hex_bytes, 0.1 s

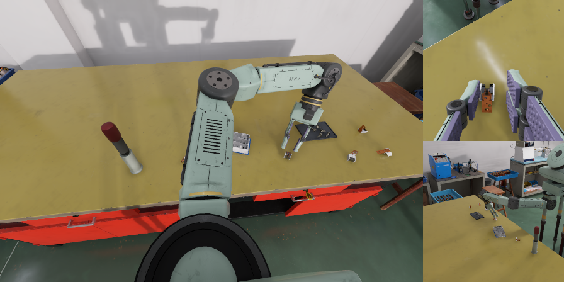R 291 481 377, -22 87 -44, -89 0 45, 31. Base. Camera 553, 0 77 63, 100 0 0

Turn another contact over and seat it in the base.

7F87E97FE80280A7FCBDD800800800
